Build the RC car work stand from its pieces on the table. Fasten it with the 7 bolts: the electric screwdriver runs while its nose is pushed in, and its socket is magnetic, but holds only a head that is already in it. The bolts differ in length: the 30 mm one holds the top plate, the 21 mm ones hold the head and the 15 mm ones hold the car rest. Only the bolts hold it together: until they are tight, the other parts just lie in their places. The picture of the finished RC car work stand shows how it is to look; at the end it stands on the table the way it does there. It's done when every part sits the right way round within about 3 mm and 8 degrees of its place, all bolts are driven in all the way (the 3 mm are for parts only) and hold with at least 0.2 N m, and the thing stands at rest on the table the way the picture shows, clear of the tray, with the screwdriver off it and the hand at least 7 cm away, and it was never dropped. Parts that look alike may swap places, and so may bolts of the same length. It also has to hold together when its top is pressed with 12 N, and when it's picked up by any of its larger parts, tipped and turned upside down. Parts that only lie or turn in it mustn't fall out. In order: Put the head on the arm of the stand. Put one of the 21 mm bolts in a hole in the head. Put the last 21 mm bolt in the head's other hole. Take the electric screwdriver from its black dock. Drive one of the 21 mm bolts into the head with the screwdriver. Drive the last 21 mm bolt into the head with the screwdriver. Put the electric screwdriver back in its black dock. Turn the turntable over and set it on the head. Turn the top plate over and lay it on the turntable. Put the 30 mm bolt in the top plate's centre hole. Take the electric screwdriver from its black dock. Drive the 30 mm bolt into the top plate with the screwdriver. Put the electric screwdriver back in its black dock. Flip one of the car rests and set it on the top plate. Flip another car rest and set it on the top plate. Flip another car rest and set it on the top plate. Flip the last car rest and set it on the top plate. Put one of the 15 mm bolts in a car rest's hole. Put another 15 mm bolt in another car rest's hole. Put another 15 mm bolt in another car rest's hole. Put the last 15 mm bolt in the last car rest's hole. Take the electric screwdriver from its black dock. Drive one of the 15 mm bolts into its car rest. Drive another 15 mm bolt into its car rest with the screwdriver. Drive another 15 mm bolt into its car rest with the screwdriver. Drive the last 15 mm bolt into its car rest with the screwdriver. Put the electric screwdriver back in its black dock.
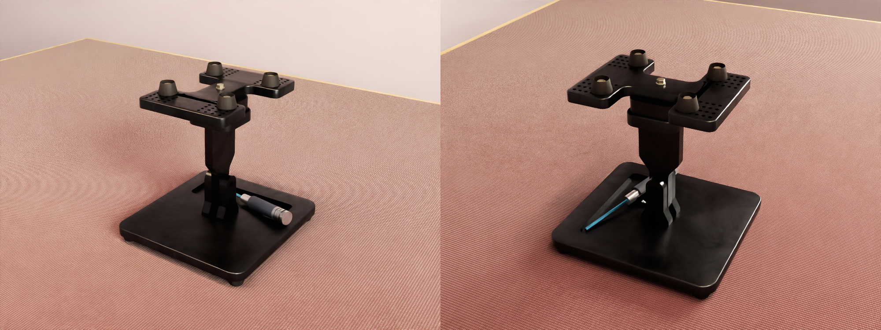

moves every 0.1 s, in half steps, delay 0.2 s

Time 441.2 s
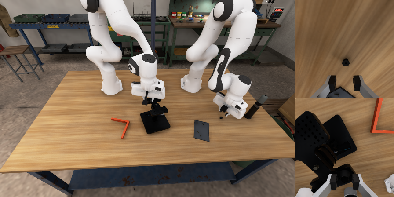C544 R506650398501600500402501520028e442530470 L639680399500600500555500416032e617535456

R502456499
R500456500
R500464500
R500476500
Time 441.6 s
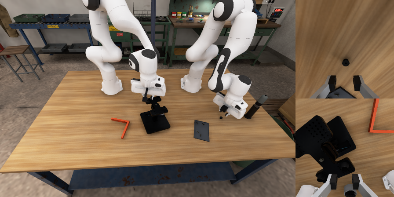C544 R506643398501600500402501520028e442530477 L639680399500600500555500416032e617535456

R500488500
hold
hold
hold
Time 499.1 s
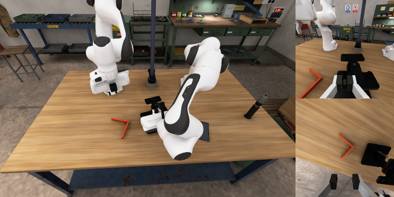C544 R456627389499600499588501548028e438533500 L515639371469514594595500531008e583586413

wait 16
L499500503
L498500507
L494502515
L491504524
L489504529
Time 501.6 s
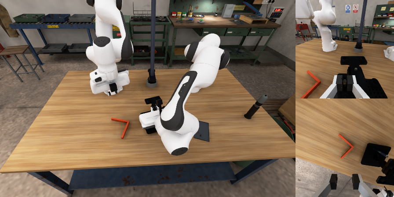C544 R456627389500600499588501548028e438532500 L513641377469514594595500531008e582580415

L499510503
L498506501
hold
L500502500
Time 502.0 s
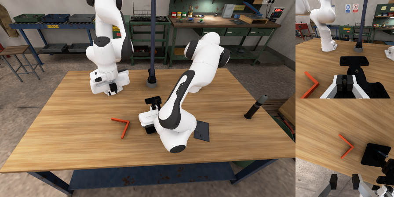C544 R456627389500600499588501548028e438533500 L512643380469514594595500531008e582579416

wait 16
L500502500
L500504500501500502500
L500504500
L500504500
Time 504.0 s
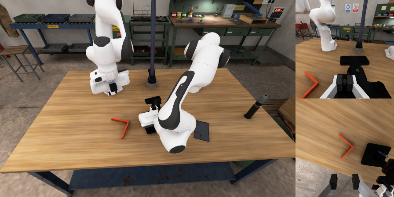C544 R456627389499600499588501548028e438533500 L512643380469514594595500531008e581579416

hold
L500502500
hold
hold
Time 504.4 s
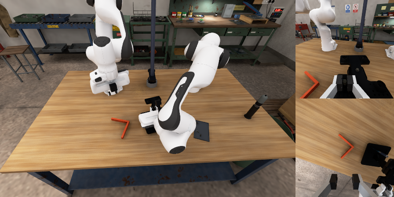C544 R456627389499600499588501548028e438533500 L512644380469513594595500531008e581580415

hold
hold
hold
L500502500
hold
L500502500
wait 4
Le509500497
hold
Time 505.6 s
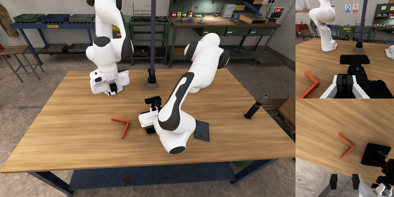C544 R456627389499600499588501548028e438533500 L512645380469514594595500531008e581580415

L501500497
L499500498
L499500498500500500515
L500500500500500500507
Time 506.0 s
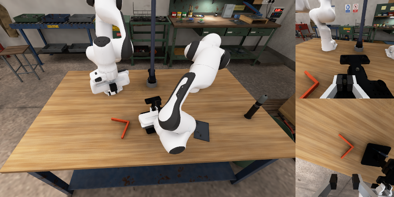C544 R456627389500600499588501548028e438533500 L512645380469514594595500531008e583580415

hold
hold
hold
L499496498
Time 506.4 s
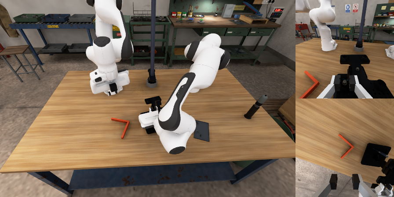C544 R456627389499600499588501548028e438533500 L512645380469514594595500531015e582580415

L501490497
L504484492
L505478484
L508480472
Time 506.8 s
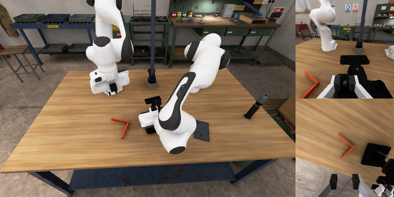C544 R456627389499600499588501548028e438533500 L513643379469514594595500531015e583580415

L513484464
L514490466
L509492476
L504496488
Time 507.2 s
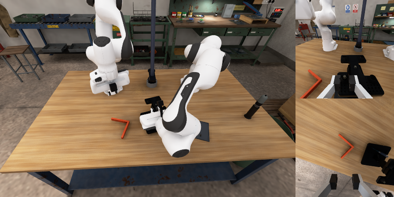C544 R456627389499600499588501548028e438533500 L515639373469514594595500531015e583583413

hold
hold
hold
hold
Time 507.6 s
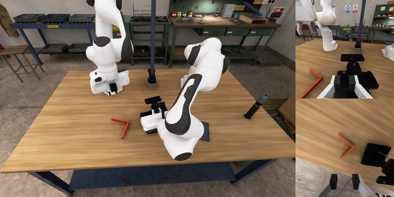C544 R456627389499600499588501548028e438533500 L516639371469514594595500531015e584586412

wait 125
L499500498
L504496494
L511492490497500499500
L528490484492498494500
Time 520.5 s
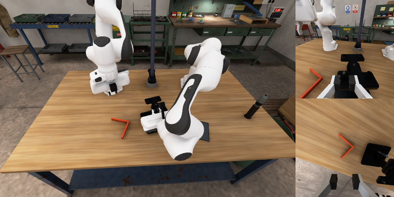C544 R456627389499600499588501548028e438533500 L515639370469514594595500531015e584587412

L544490481484496491500
L565500480477494487500
L577510485469492483500
L588524492464490480500
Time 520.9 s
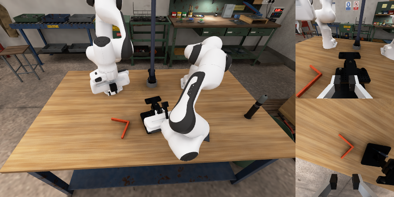C544 R456627389499600499588501548028e438533500 L521637368468520593595499533015e586583413

L590534499462490481500
L589544506463490479500
L587548507463490479500
L583550508461490479500
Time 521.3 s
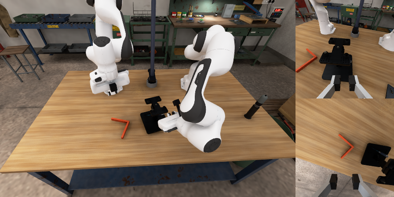C544 R456627389500600499588501548028e438532500 L538642366466545583592496540015e591565420

L581554509461488479500
L577556510459488480500
L575558511459488480500
L573560511460488482500
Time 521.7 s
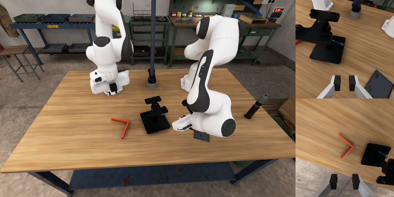C544 R456627389500600499588501548028e438532500 L556653367468569565587494549015e594552431

L572564514462486481500
L570568512462486481500
L563570512463486483500
L554566509466486486500
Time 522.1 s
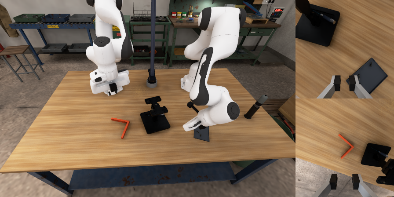C544 R456627389500600499588501548028e438532500 L572666370473587541582498558015e597544441

L542560507471488489500
L527548504480492492500
L514534504489496493500
L504518499494498496500
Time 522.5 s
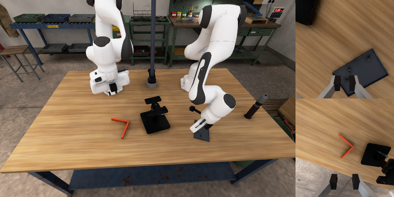C544 R456627389500600499588501548028e438532500 L584679372479596517576505565015e597543442

L500508500
hold
hold
hold
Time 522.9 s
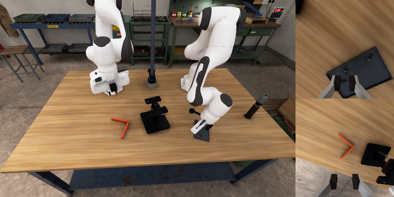C544 R456627389499600499588501548028e438533500 L586684372481598511575507566015e597544440

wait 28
L500508500
L500518500
L500528500
L499530498
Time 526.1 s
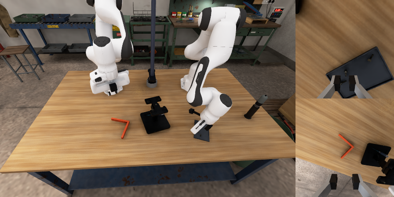C544 R456627389499600499588501548028e438533500 L586685372481598511575506566015e597544440

L500528500
L500520500
L500512500
L500508500
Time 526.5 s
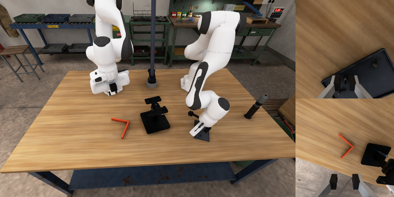C544 R456627389499600499588501548028e438533500 L586691372481598512575506566015e596548435

hold
L500502500
hold
L500502500500500500496
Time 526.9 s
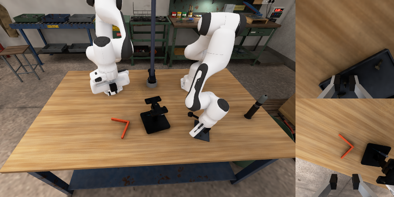C544 R456627389499600499588501548028e438533500 L586692372481598511575507566015e596549434

hold
L500500500
hold
L500500500500500500497
hold
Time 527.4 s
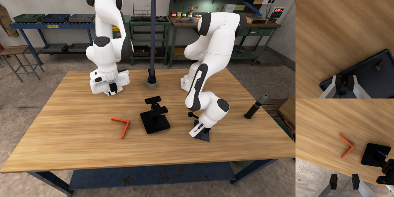C544 R456627389499600499588501548028e438533500 L586692372481598511575507566011e596549434

L500500500500500500497
hold
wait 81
Le484500503
Le466502505
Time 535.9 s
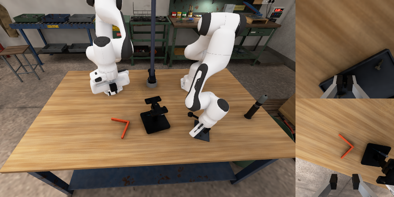C544 R456627389499600499588501548028e438533500 L586692372481598511575507566008e596549434

Le454504507
Le450506508
Le448508509
Le446510510
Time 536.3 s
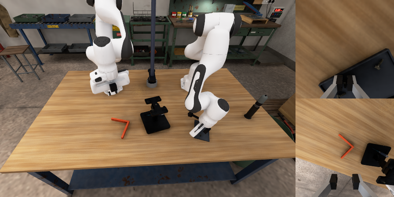C544 R456627389499600499588501548028e438533500 L586692372481598511574507566008e590550435

Le445512512
Le443516513
Le439520514
Le438522517
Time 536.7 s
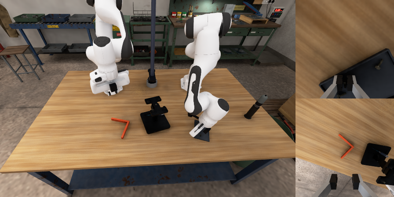C544 R456627389499600499588501548028e438532500 L586692372481598511574507566008e580552437

Le438526517
R492496501 L500496500
R481492500 L500490500
R458490501 L500474500498506501500
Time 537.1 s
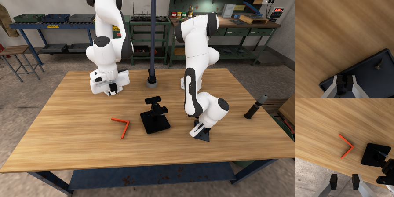C544 R456627389499600499588501548028e438532500 L586692372481598511574507566008e567556440

R437490500 L494460502498516501500
R418492500 L490442501494534500500
R406496502 L483430506492550501500
R398498503 L471422508488568502500
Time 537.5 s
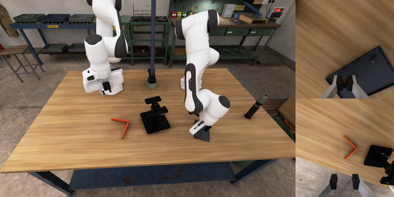C544 R446625389500600499588501548028e437533502 L585686372482598511580508560008e568553443

R395500502 L464422512485582501500
R394504504501502502500e505498490 L455426515487590498500
R396506505 L446428516489592497500
R396508503 L439430519490590495500
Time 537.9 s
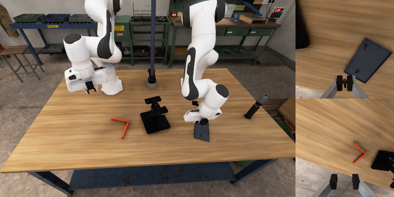C544 R424625390500600499588500548028e437533502 L579670374487599510599512511008e577541454

R398508503 L434430518491590492500
R404508503 L429434522494588489500
R416506501 L427436522497584484500
R437504500 L424440524499578479500
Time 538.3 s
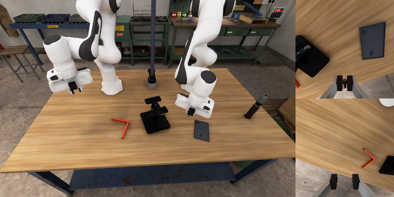C544 R403626391500600500588500548028e436532498 L566655378498600508584506446008e590533464

R460502499 L423442522502572476500
R480502498 L420446525505566471500
L418448526508560466500
L413452525507552460500
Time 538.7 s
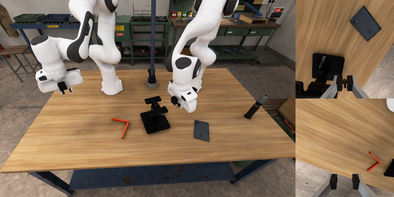C544 R391627391500600500588500547028e434531493 L550642383517598504542497409008e596531469

R500500500 L413458525508546455500e403522514
L412462526509538451500
L410464526507532445500
L408470527506526441500
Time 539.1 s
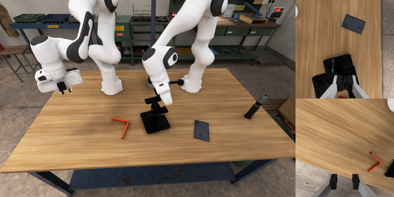C544 R391627391499600500588501547028e433530493 L533632388545589498503496400008e583534471

L406478529502520438500
L406490529499514435500
L406502529498510431500
L417522528495508430500
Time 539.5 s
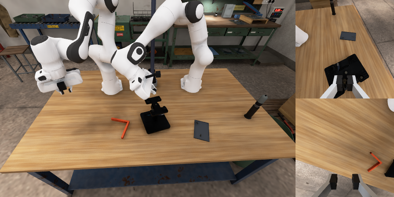C544 R391627391499600500588501547028e434530493 L513625393576564489485501401008e558546474

L429540526493506430500e396672499
L450556521492504437500
L471562514491504448500
L489552504494502462500
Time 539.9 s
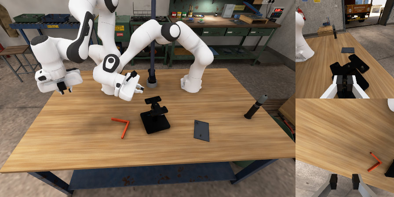C544 R391627391499600500588501547028e434530493 L497629399596522482480506402008e534575475

L500540500496500476500
L506524498498498488500
hold
hold
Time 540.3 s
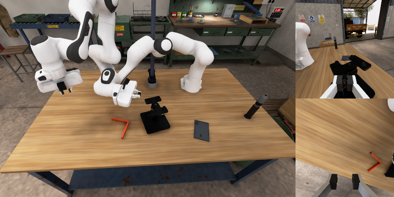C544 R390627391499600500588501547028e434530493 L494638400598499480480507402008e527597473

hold
hold
hold
L500500500
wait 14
L502500499
L508500497
L516502497
L528504495
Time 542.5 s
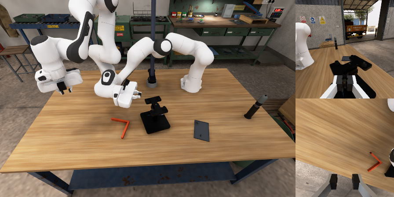C544 R391627391499600500588501547028e434530493 L495639400598498480481507402008e527598473

L535506492
L541506490
L538506494
L528510497
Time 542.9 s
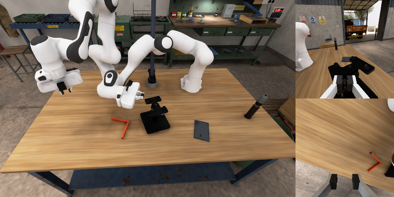C544 R390627391499600500588501547028e433530493 L500640399598498481481507402008e528592474

L516512499
L508512499
L502508499
hold
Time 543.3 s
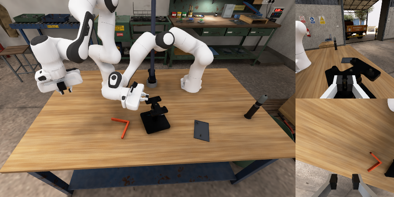C544 R390627391499600500588501547028e433530493 L506642398598498481481507402008e529587476

hold
hold
hold
hold
hold
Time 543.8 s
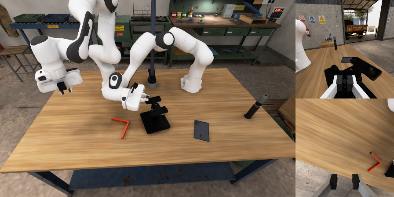C544 R391627391499600500588501547028e434530493 L506643398598498480481507402008e529587476

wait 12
L500502500
hold
L500502500
L500502500
hold
L500502500
hold
